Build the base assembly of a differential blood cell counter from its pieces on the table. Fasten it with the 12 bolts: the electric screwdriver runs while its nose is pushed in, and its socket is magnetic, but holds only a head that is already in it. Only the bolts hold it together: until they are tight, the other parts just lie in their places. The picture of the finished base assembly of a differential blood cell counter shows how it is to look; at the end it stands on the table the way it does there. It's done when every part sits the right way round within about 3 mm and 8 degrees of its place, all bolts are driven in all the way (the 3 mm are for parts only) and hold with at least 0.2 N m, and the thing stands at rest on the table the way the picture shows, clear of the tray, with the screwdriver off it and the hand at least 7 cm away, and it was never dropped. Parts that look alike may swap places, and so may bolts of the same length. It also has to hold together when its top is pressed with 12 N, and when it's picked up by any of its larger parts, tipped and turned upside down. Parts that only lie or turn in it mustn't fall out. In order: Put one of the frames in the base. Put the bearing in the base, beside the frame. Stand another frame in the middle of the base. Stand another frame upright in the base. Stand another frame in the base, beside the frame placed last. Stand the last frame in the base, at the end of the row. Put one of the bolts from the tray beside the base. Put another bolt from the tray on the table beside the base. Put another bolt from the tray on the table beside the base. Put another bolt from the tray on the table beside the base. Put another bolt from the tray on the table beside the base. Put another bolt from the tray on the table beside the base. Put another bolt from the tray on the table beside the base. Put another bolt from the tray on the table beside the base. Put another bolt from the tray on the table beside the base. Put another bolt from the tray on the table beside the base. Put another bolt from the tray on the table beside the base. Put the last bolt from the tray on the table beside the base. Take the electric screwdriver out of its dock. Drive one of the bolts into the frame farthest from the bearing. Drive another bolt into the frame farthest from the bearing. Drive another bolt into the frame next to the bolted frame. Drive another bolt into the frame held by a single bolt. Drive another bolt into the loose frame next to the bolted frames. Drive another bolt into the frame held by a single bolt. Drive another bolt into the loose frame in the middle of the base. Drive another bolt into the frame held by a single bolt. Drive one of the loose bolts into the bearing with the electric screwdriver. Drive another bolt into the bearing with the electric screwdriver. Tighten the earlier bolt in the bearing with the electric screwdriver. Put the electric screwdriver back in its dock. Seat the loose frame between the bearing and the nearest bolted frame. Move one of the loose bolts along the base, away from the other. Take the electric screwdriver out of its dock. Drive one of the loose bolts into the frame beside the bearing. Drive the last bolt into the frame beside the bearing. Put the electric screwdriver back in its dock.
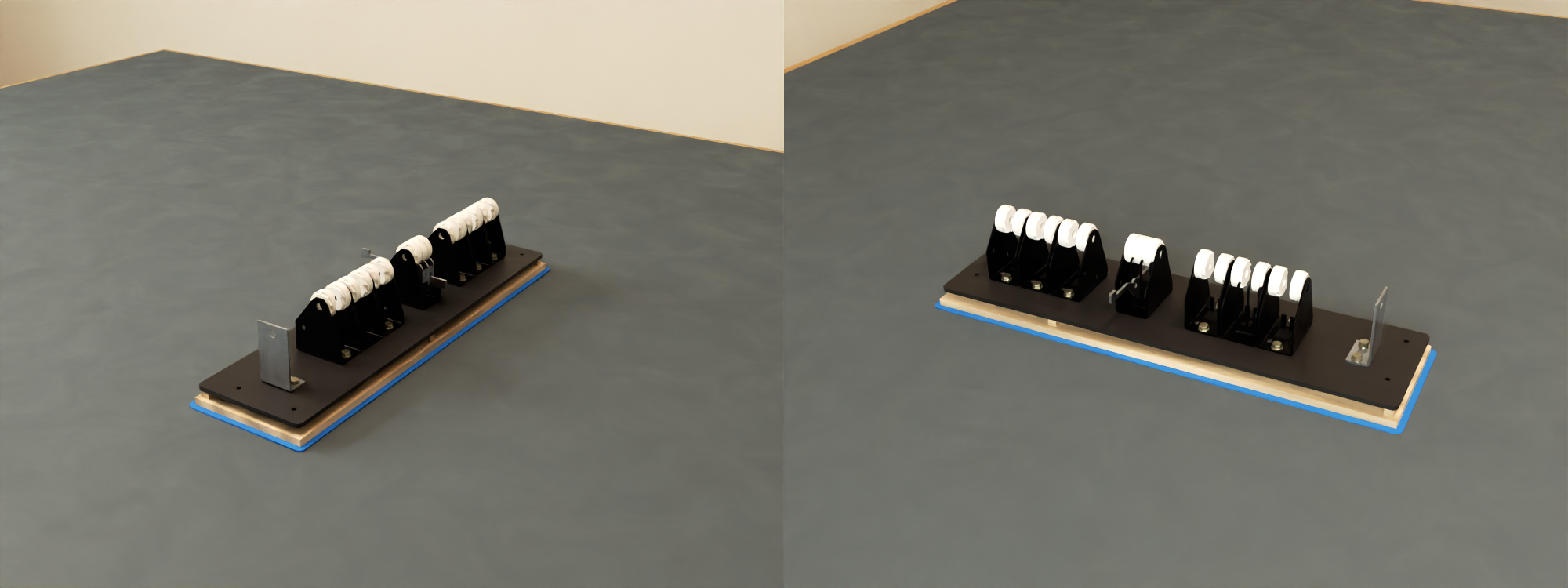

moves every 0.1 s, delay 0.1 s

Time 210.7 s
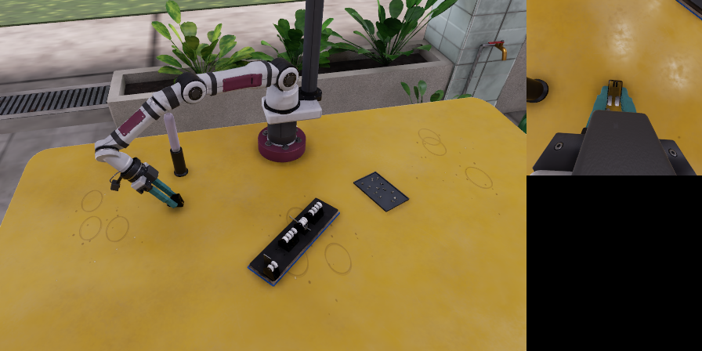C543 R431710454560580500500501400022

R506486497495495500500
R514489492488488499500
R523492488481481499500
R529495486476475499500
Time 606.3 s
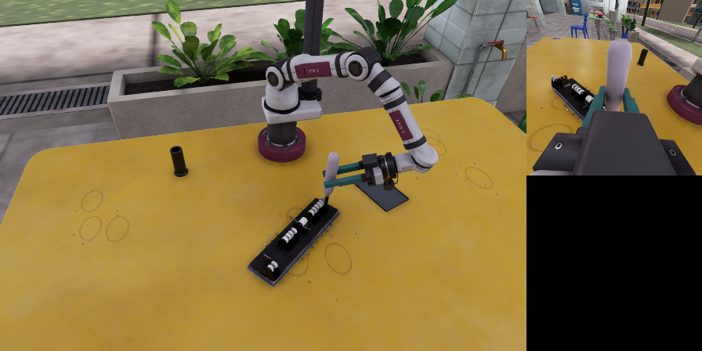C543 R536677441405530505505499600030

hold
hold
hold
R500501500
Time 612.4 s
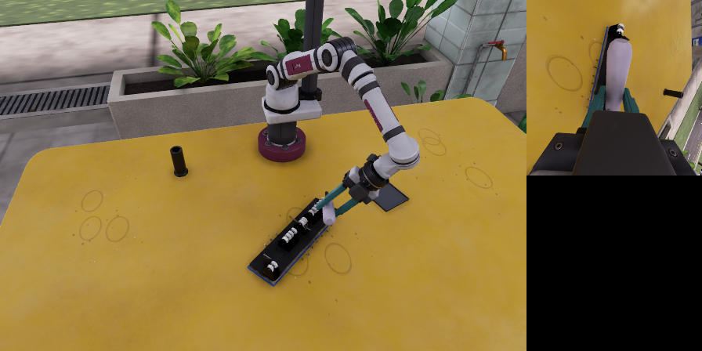C543 R536686414442581502424444534030

R524515489512478487500
R527513491511478487500
R528512493510478486500
R529511495509477486500
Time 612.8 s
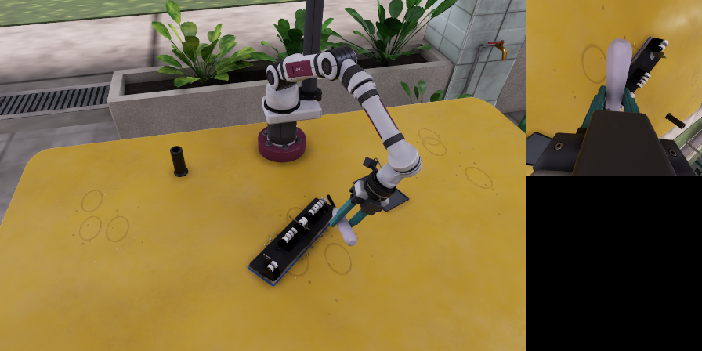C543 R547693410458591502409458497030

R530508496508477486500
R530505496507476486500
R531502497506476486500
R531499498504476486500
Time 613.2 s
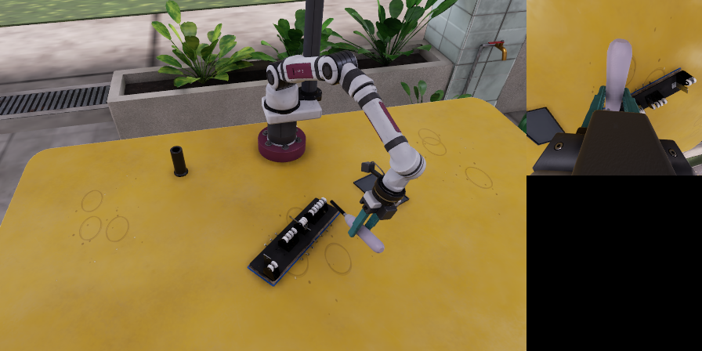C543 R558697409475597501409477465030

R530497497503476486500
R528497495503476487500
R520508498502480489500
R510520503500487492500
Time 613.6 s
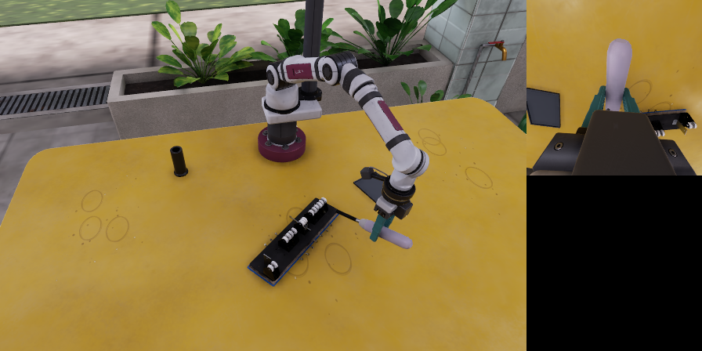C543 R571696407494600501426497433030

R502522505500493496500
R499518504
R498511502
R499504501
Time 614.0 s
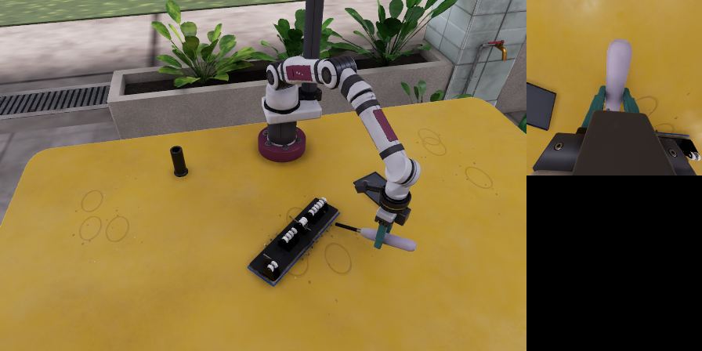C543 R574705408502600501435502424030

hold
hold
hold
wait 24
R500501501
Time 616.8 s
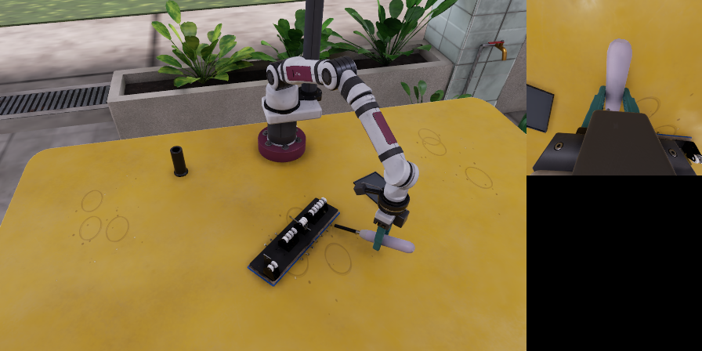C543 R573706409502600501435502424030

R499505504
R498506505
R497503504
R497501502
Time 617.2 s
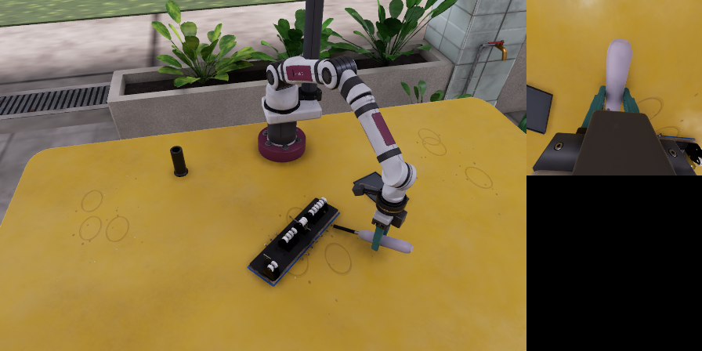C543 R573708410502600501435502424030

R497500501
hold
R499499501
R499499501
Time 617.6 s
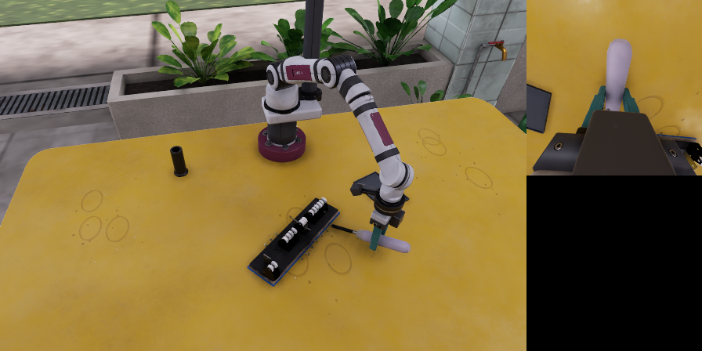C543 R572708410502600501435502424030

R499499501
R498499501
R498499501
R499499502
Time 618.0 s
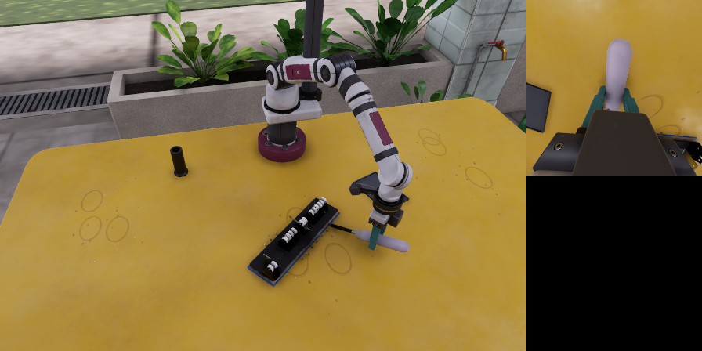C543 R571709411502600501435502424030

R499499502
R500498501
R501497500
R503497498
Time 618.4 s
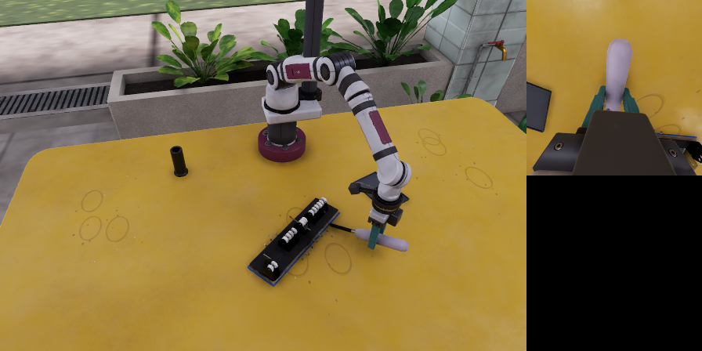C543 R571708411502600501435502424030

R505497496
R507496494
R508496494
R506497496
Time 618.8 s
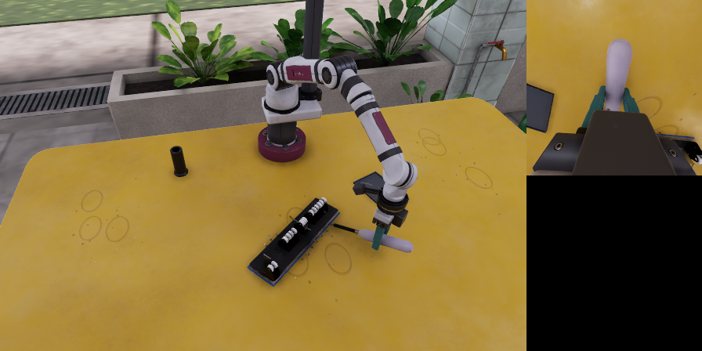C543 R574707409501600502435502424030

hold
hold
R500499500
hold
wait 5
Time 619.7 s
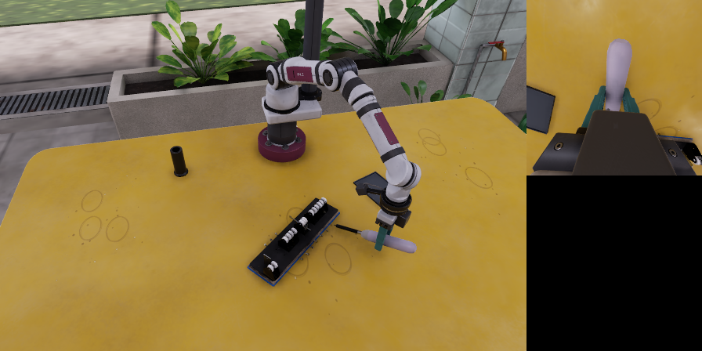C543 R575706409502600501435502424030

hold
hold
hold
hold
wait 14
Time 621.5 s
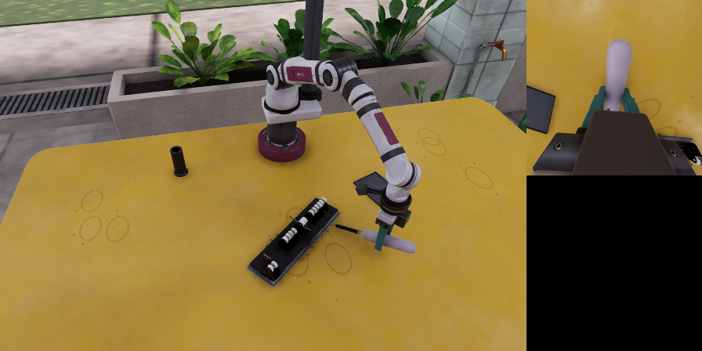C543 R575706409502600501435502424030

hold
hold
hold
hold
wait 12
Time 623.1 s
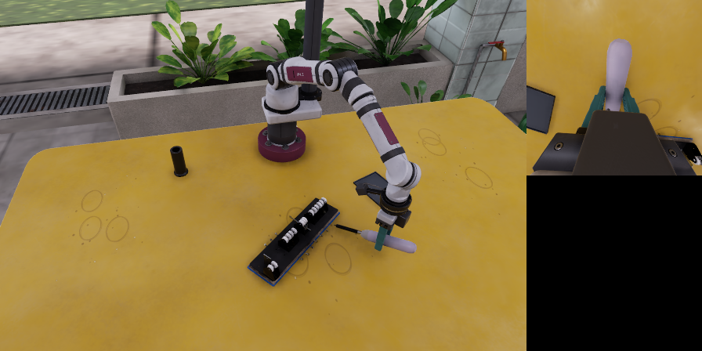C543 R575706409502600501435502424030

hold
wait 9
R500496500
R500490499
R500485500
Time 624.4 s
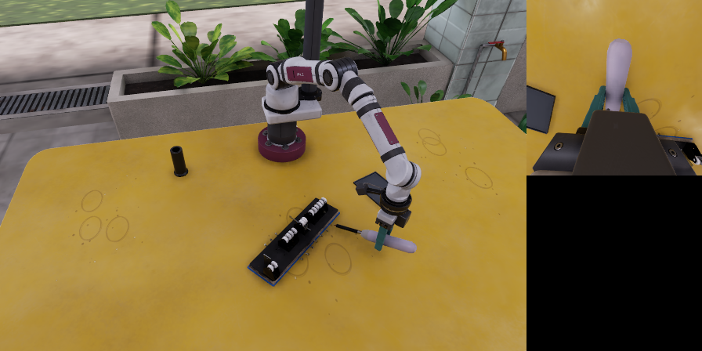C543 R575706409502600501435502424030

R499482500
R496484498500504502500
R491487493500510504500
R483492489500516507500
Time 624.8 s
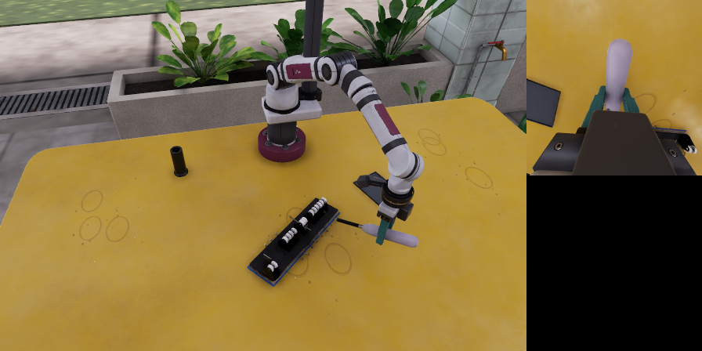C543 R574699408501600501433501426030

R476496486499521510500
R473497487498524512500
R471496489498524512500
R470496491497524513500
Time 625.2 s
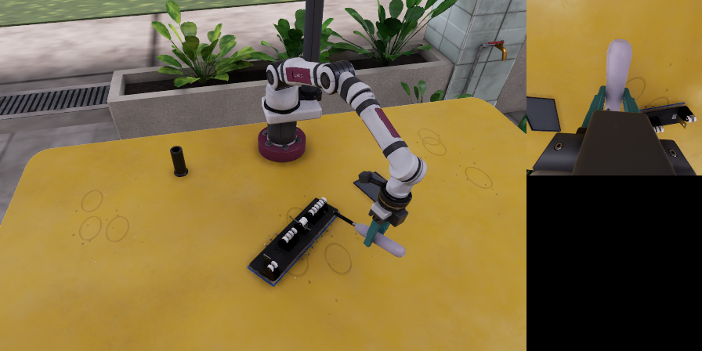C543 R563697402485599503413488453030

R469496493496524513500
R469495496494524513500
R470492498494523513500
R470490500493523513500
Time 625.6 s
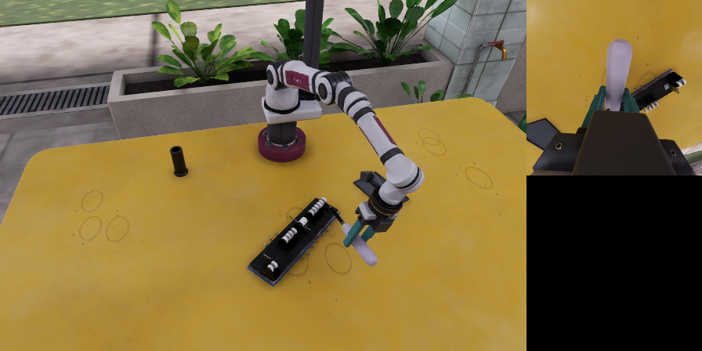C543 R551695400471595504405472484030

R470488503492523514500
R471486507492522514500
R473484510492522514500
R474482512491521514500
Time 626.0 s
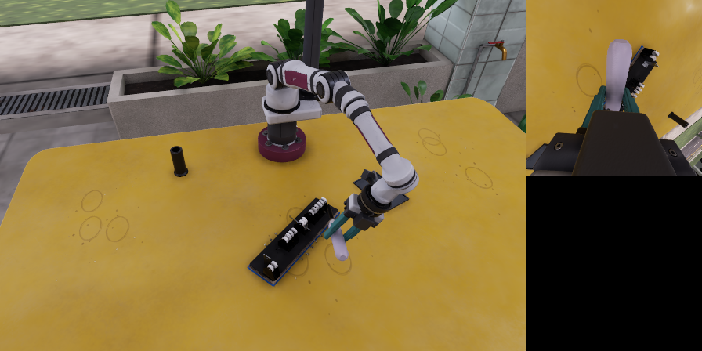C543 R536689401452588507416452525030

R475480513489521514500
R478479515489520514500
R481478518489520515500
R483477520487520515500
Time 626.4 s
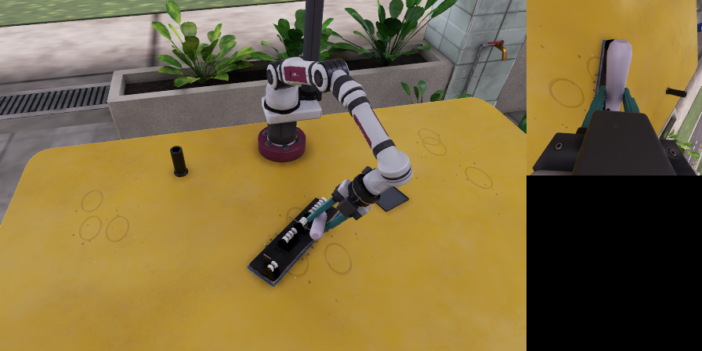C543 R526682406440579510436445553030

R486477521487519515500
R489478524487518515500
R492479526486517515500
R496481527485516515500
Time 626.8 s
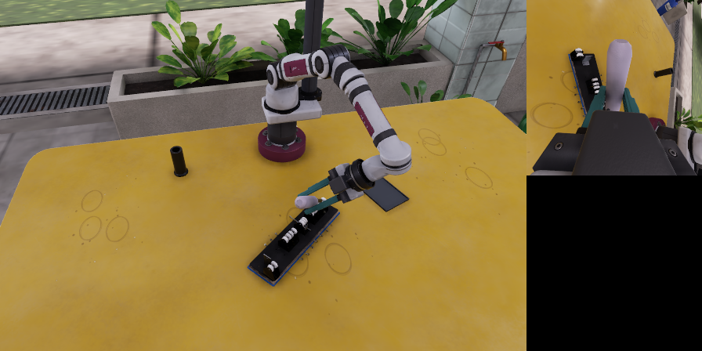C543 R519671417426566515471449581030

R499483528484516516500
R503486529484516516500
R506490531484515516500
R508493532483513516500
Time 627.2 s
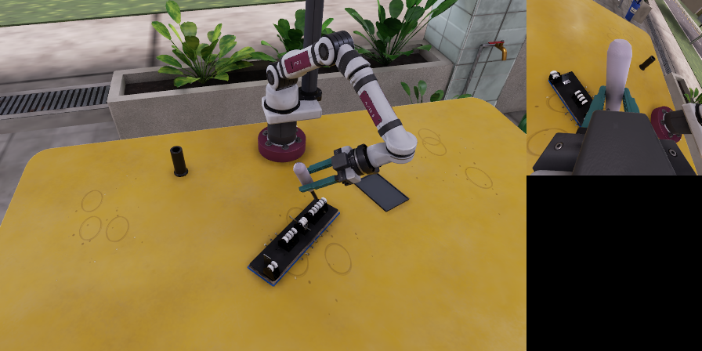C543 R519664427417553518498466594030

R510495531482512516500
R511501527484511515500
R512510522487509512500
R509517515492506507500
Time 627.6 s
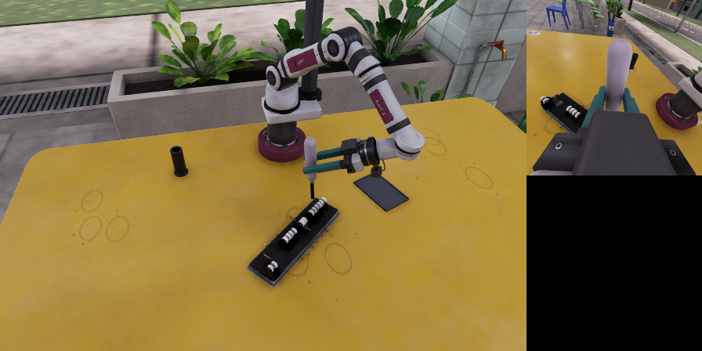C543 R522662440410538521521494598030

R504519506497502503500
R502517501
R502515499
R502511499
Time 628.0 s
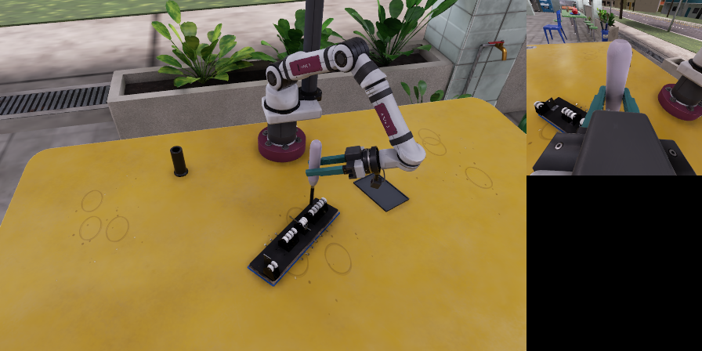C543 R525671444408533523526503597030

R501508499
R500504499
hold
hold
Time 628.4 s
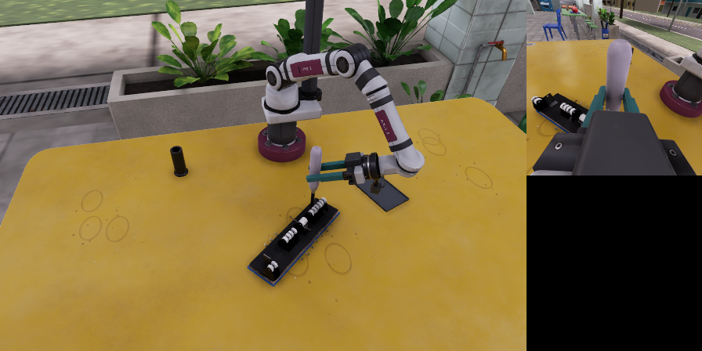C543 R525674444408533523526503597030

hold
R500500500
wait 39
R501500500
R501502499
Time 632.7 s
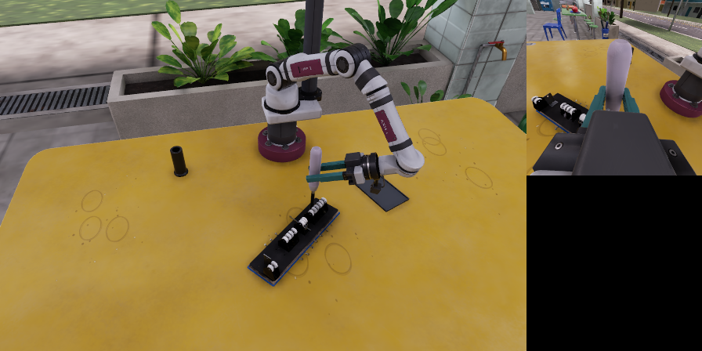C543 R525674444409533523526503597030

hold
R500501500
R500501501
R500501501
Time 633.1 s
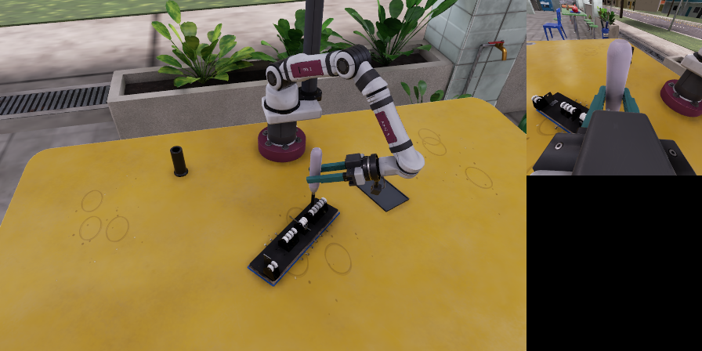C543 R526675444408533523526503597030

hold
hold
R501501500
hold
R500501500
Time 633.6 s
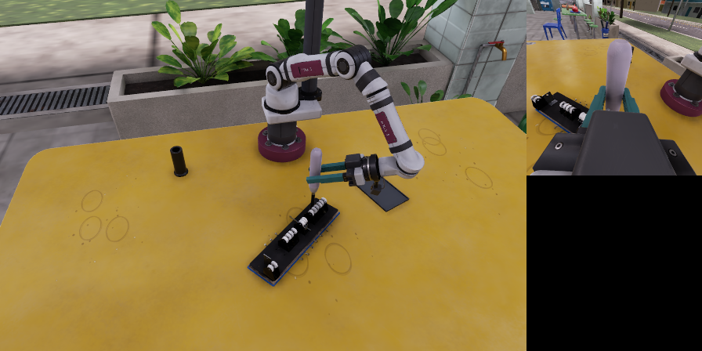C543 R526675444408533523526503597030

R500501500
R500501500
hold
hold
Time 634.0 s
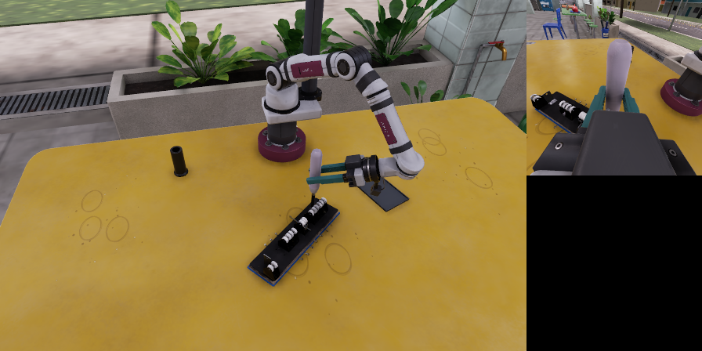C543 R526676444408533523526503597030

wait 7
R500500499
R500501499
R500502499
R500502500
